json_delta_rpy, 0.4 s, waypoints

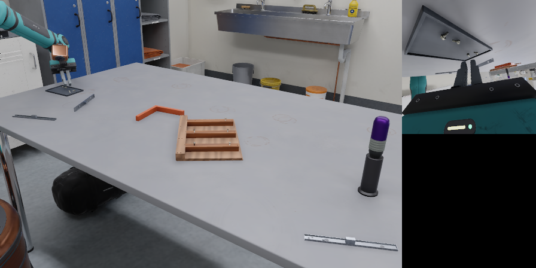R 628 349 40, -9 -76 -64, 99 -11 0, 9. Base. Camera 251 -1391 526, 49 77 -41, 85 -53 -1

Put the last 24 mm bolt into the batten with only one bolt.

{"arm": {"position": {"x": -0.8, "y": -13.1, "z": -21.4}, "rotation": {"roll": -0.3, "pitch": -0.4, "yaw": -0.5}, "grip": 0.09}, "base": {"forward": -0.1, "left": 0.0, "turn_left": 0.0}}
